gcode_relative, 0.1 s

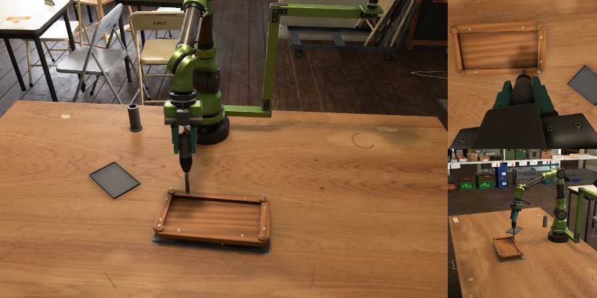R 371 -20 210, 25 2 -97, 11 -99 0, 34. Camera 1166 121 830, -79 -4 -61, -6 100 1

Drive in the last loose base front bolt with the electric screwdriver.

G91 G1 X0.0 Y0.0 Z0.0 A0.0 B0.0 C0.0 S24.7
